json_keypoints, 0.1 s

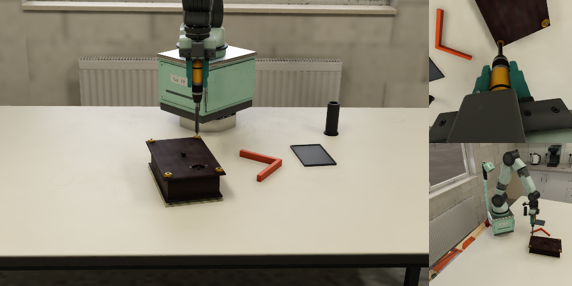R 212 -272 243, 1 0 -100, -72 -70 0, 30. Camera 1315 -1418 710, -62 69 -38, 74 68 2
{"arm": {"points": [210.9, -271.3, 362.7, 229.7, -254.4, 242.8, 194.0, -289.3, 242.6]}}

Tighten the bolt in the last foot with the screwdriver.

{"arm": {"points": [210.0, -271.0, 359.7, 218.1, -264.4, 239.7, 203.8, -278.4, 239.7]}}
